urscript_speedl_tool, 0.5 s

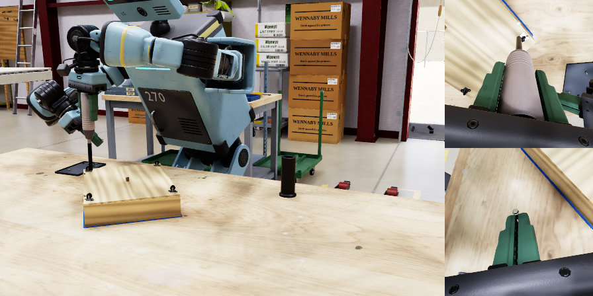R -394 293 1378, 69 72 -9, -13 0 -99, 2. L -372 186 1228, -5 100 6, -78 -7 62, 34. Base. Camera 1168, 0 22 97, 100 1 0

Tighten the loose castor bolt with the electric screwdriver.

speedl(in_tool([0.001, 0.000, 0.000, 0.00, 0.00, 0.00]), a=5) # right
rq_move(255) # right
speedl(in_tool([-0.001, 0.000, -0.005, 0.00, 0.00, 0.00]), a=5) # left
rq_move(254) # left
set_base([0.000, 0.000, 0.000])
